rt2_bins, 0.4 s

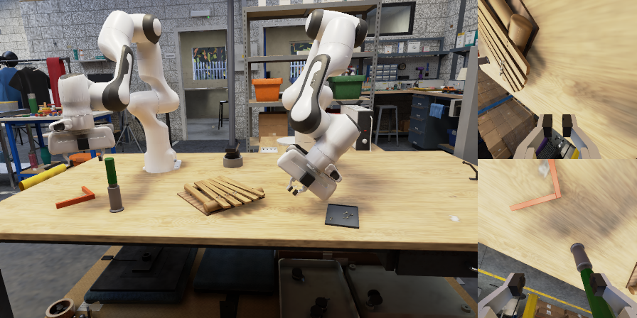R 521 -441 179, 1 0 -100, -56 83 0, 80. L 526 266 73, 1 -63 -78, 3 78 -63, 12. Camera 1460 198 436, -96 -11 -26, -10 99 -4

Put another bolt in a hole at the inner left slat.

0 128 128 128 128 128 128 1 137 166 125 129 183 208 217
